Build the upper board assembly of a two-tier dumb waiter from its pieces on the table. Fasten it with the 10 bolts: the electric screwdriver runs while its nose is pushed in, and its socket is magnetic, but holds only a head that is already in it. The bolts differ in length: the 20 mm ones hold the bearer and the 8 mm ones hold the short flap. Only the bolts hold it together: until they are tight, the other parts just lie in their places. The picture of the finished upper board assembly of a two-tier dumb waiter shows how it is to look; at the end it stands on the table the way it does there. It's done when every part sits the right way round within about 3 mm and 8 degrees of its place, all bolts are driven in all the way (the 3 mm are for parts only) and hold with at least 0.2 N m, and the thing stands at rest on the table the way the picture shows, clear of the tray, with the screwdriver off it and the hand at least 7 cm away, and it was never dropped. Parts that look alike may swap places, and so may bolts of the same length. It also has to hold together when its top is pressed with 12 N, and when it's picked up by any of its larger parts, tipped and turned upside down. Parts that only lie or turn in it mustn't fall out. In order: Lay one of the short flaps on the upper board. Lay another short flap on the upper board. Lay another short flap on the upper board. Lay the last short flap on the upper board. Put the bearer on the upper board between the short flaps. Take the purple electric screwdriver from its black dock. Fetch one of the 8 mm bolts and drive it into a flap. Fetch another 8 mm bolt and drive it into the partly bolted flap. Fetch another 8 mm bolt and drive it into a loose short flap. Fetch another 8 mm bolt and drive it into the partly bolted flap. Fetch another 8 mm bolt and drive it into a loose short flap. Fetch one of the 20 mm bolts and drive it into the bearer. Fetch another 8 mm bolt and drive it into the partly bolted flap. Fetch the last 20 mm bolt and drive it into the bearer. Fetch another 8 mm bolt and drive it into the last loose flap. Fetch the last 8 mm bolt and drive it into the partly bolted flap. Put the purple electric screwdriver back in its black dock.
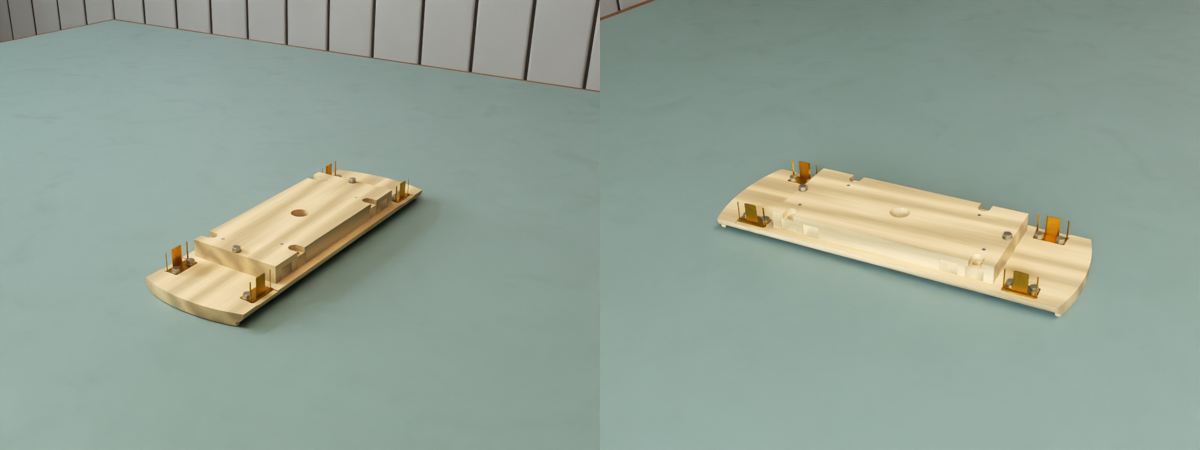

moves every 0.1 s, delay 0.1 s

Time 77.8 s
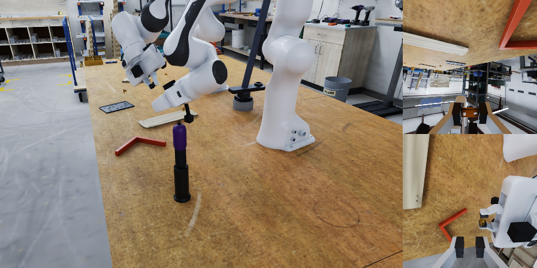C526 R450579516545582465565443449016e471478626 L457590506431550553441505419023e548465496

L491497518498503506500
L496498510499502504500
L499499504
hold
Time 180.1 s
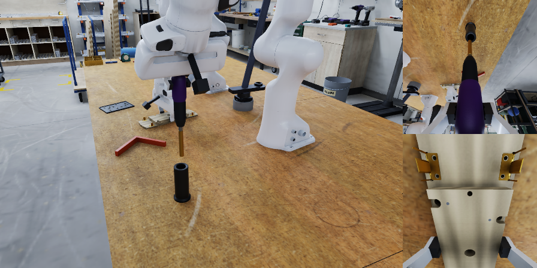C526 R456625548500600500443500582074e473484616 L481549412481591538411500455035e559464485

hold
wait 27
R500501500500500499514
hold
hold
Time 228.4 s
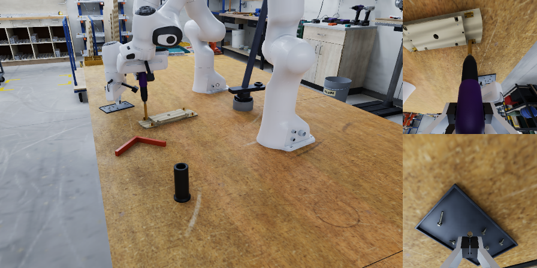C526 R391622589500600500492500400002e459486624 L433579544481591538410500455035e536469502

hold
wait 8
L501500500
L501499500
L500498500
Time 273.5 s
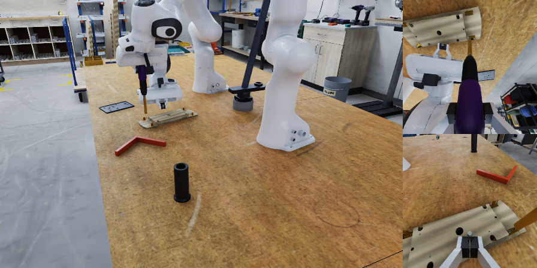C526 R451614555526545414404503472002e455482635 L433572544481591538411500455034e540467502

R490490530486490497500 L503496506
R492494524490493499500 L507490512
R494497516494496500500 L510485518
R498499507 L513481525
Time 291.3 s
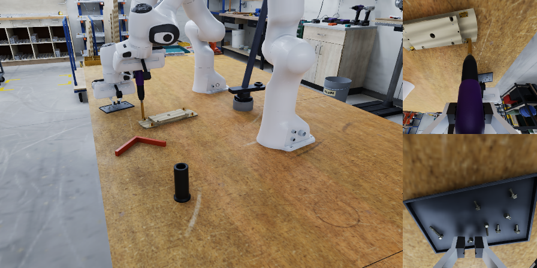C526 R387626596500600500412500452013e455488625 L430577542480590538411500455034e535469501

L500501500
L500501499
R500500500 L500501500
R500501500 L499501500
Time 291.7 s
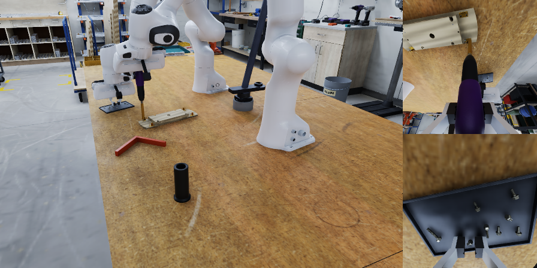C526 R386627596500600500412500452013e454489624 L430577542480590538411500455034e535469501

hold
R500501500 L499500498
R500500500500500500494 L500500498
L501500499
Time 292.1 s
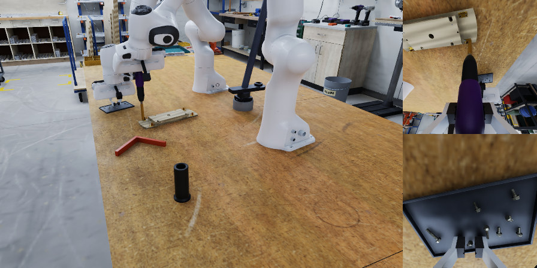C526 R386627596500600500412500452007e454489624 L430578542480590538411500455034e534469501

hold
R500500500500500500497 L501500501
hold
L500500500
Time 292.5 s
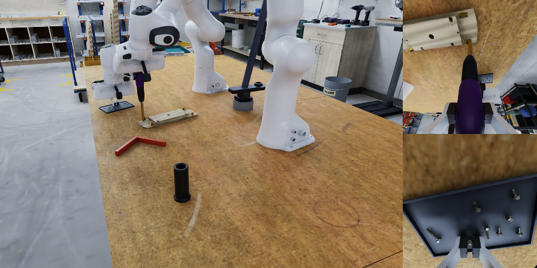C526 R386627596500600500412500452006e454489624 L430578542480590538411499455034e534469501

R500499500 L499499500
R500497500
R501495500500498500500
R502493499500495500500
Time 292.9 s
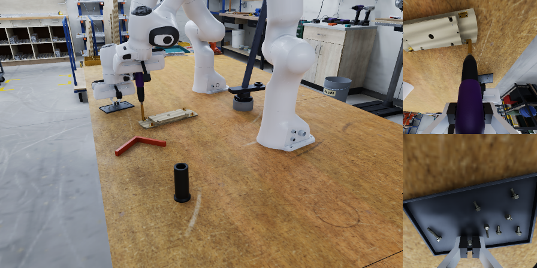C526 R386626596500600500413500451006e455488625 L430578542481590538411500455034e534469501

R505494497500488500500
R509496494500478500500
R512499493500472500500
R512501493500471500500
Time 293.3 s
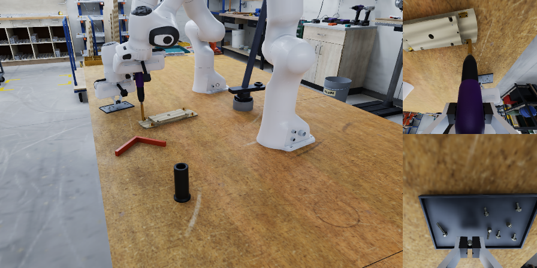C526 R390624594500600500430500428006e456486627 L430578542480590538411500455034e534469501

R509504495500478500500
R505505497500489500500
R502504499500497500500
R500504500
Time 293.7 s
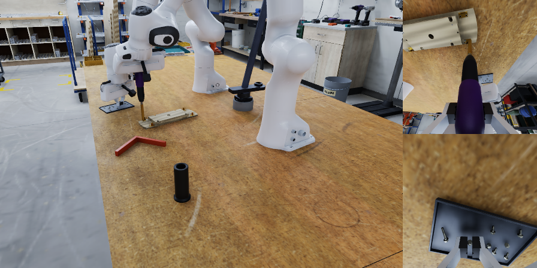C526 R392626592499600500447500415006e455486627 L430578542480590538411500455034e534469501

R500503501
R501503501
hold
hold
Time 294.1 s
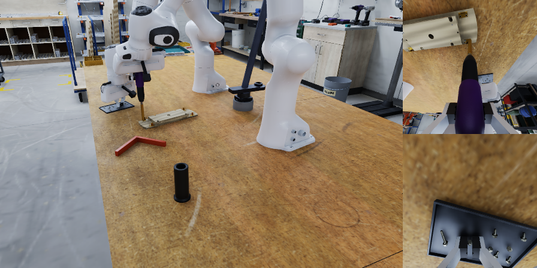C526 R393627592499600500447500415006e455487627 L430578542480590538411500455034e534469501

R500500499
hold
R500500500500499500511
hold
hold
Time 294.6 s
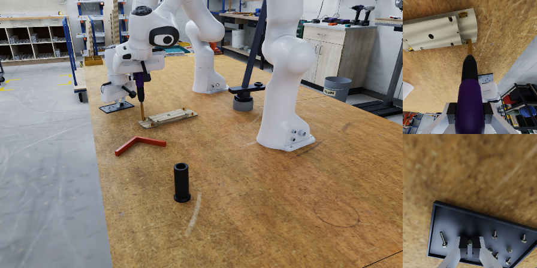C526 R393627592499600500448500415006e455487627 L430578542480590538411500455034e534469501

hold
hold
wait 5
R500499500
R500496500
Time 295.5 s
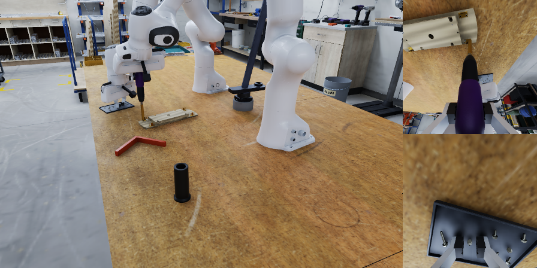C526 R393627592499600500448500415017e455487627 L430578542480590538411500455034e534469501

R499493501500504500500
R498491503500510500500
R497492505500520500491
R496493506500529500500
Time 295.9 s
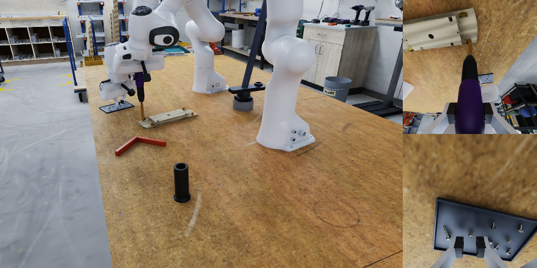C526 R392624594499600500435500424017e457485627 L430578542480590538411500455034e534469501

R496495506500530500500
R496496505500523500500
R497498503500514500500
hold
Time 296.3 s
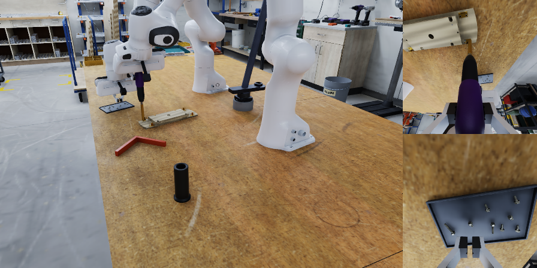C526 R390622596499600500412500452007e459484626 L430578542480590538411500455034e534469501

hold
hold
hold
hold
hold
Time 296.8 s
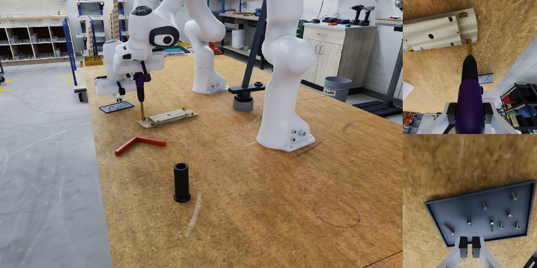C526 R390622596499600500412500452007e459484626 L430578542480590538411500455034e534469501

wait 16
R499501499500495500500 L500500500
R499503499500488500500
R499505499500480500500 L501501499
R499506498500475500500 L501500499
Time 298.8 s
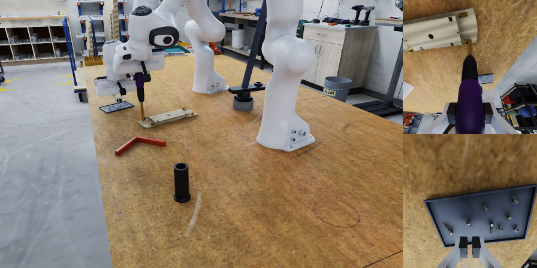C526 R390623595499600500419500442007e457485627 L430579542480590538411500455034e534469501

R500506499500480500500
R500506500500489500500 L501499501
R500506500500496500500
R500505500 L500500501
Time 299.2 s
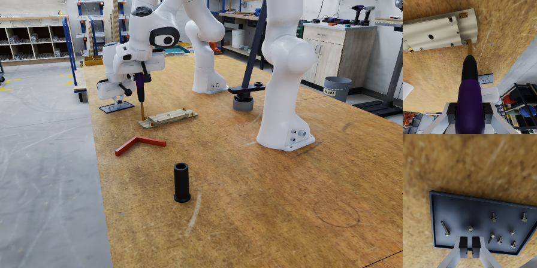C526 R390625595499600500436500423007e455487627 L430579542480590538411499455034e534469501

R499503500 L499500500
R499502500
L499500499
R500501499 L499500499
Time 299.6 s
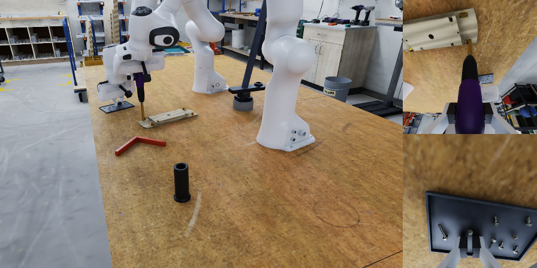C526 R390627595499600500436500423007e454487626 L430579542481590538411500455034e534469501

L499499499
R501500499 L500499499
L501499499
R500500500 L502499500
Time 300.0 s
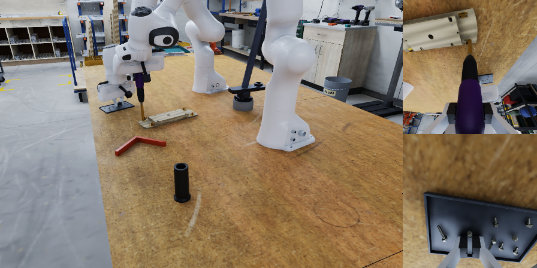C526 R390627594499600500436500423007e454487626 L430579542481590539411500455034e534469501

L501499501499500500500
R500501500500500500494 L499500501
hold
R500500500
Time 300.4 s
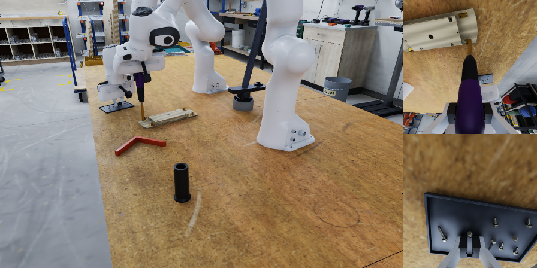C526 R390627594499600500436500423007e454488626 L430579542481590538411500455034e533469501

hold
hold
hold
hold
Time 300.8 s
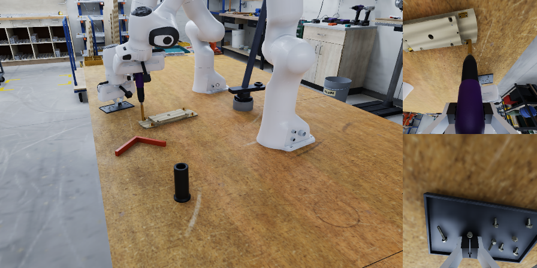C526 R390627595499600500436500423002e454488626 L430579542481590538411500455034e533469501

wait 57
R500499500
R500497500
R500493499
R500490499
R501487500500500499500
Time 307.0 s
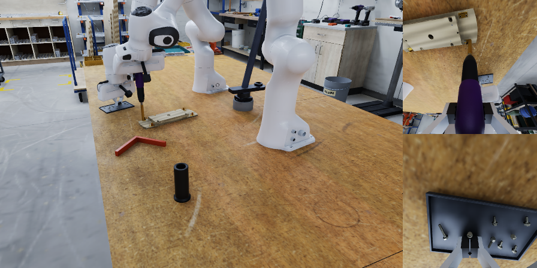C526 R390625594499600500436500423002e455486627 L430579542481590538411500455034e533469501

R504485499499500498500
R513484495496501497500 L501501500
R523484490493503495500 L501502500
R535486485489504492500 L500503501
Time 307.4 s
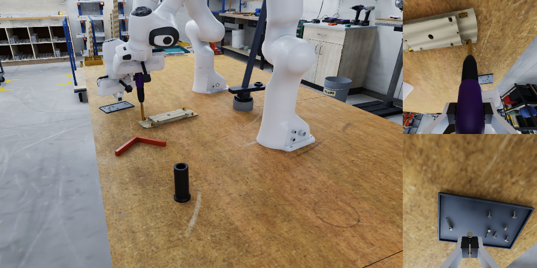C526 R394619593502600496435499424002e459481632 L430579542480590538411499455034e534469501

R544488481486505490500 L500504501
R549490477485506489500 L500504500
R550491474485506488500 L500505500
R551494475485505487500
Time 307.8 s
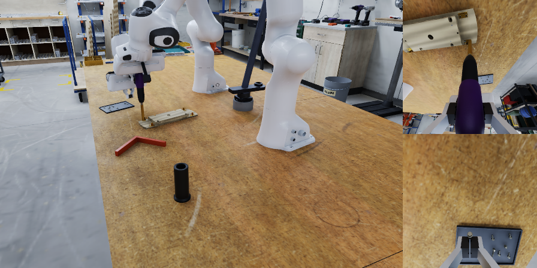C526 R412614584514596475428493431002e464475638 L430579542481590538411500455034e533470501

R549496477485505486500
R545498479486504486500 L500503500500500500500
R543499479487504487500
R546502478486504487500 L500504500
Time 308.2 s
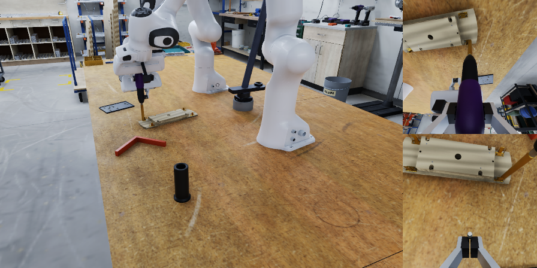C526 R435612573529583452421493439002e466474639 L430580542481591538411500455034e533470501

R549505476486504486500
R549508476486504485500
R546509478487504486500
R539510482489503488500
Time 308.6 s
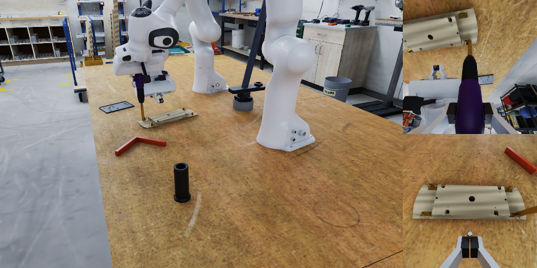C526 R453614564539567437417496444002e461478636 L430580542481591538411500455034e533470501

R529511486491502491500 L501503500
R517511492495501494500
R508509497 L501504500
R503507499499500499500
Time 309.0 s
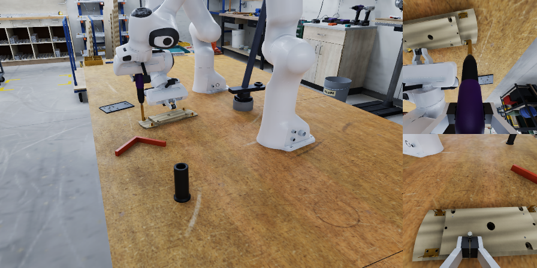C526 R463619559544555429415500447002e455483633 L430580542481590538411500455034e533470501

R501505500
R499504500
R499504500 L501504499
hold
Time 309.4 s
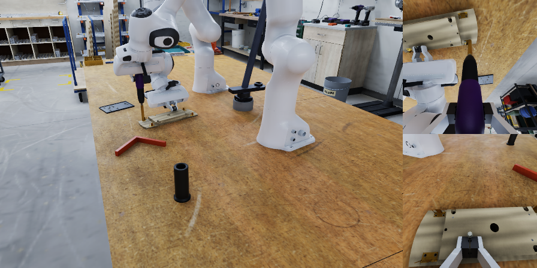C526 R464620559545554429416500446002e454484632 L430580542481590538411500455034e533470501

R500505500
L500504501
hold
L500505500
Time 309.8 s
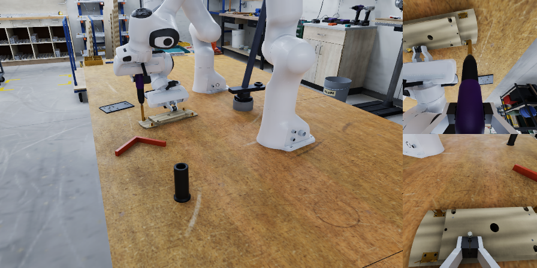C526 R464620559545554429415500447002e454484632 L430580542481590538411500455034e532470501

hold
hold
hold
hold
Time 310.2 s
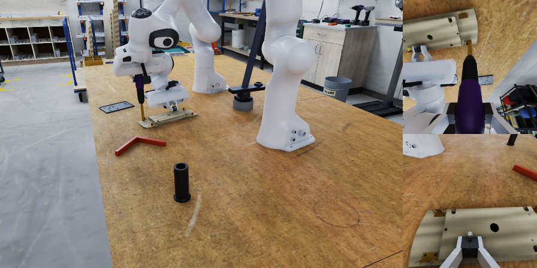C526 R464620559545554429415500447002e454484632 L430580542481590538411500455034e532470501

hold
hold
hold
hold
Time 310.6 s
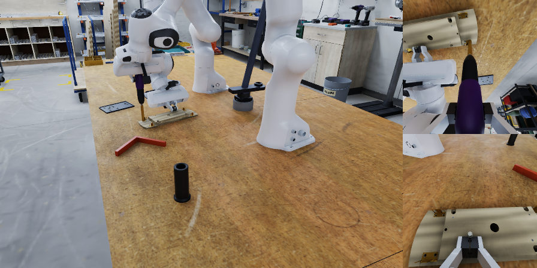C526 R464620559545554429415500447002e454484632 L430580542481590538411500455034e532470501

hold
hold
hold
L501502500
L501500500
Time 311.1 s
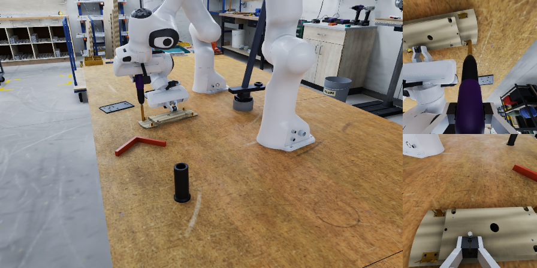C526 R464620559545554429415500447002e454484632 L430580542481590538411500455034e532470501

L501499501
L501500501
hold
hold
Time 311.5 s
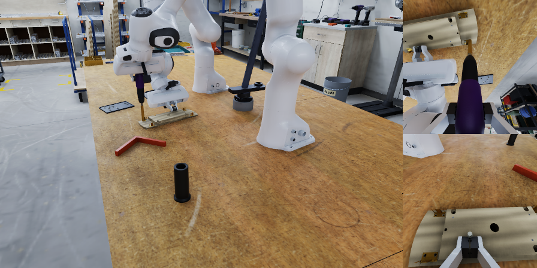C526 R464620559545554429415500447002e454484632 L430580542480590538411499455034e533470501

L500500500
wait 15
L500499500
L500497500
L500495499
R500504501 L500491499
R499503501 L500485499
R499500501 L500484499
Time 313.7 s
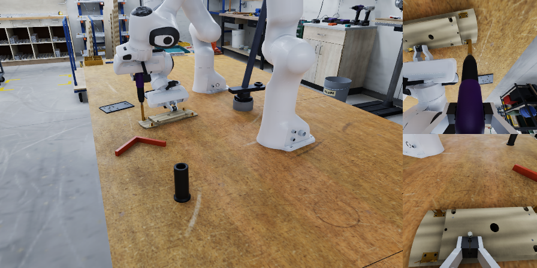C526 R464620559545554429415500447002e454484632 L430577542481590538411500455034e535469501

R499496501 L500485500
R498492502499501500500 L501488500
R494488503497502499500
R486487506494503497500 L500498499
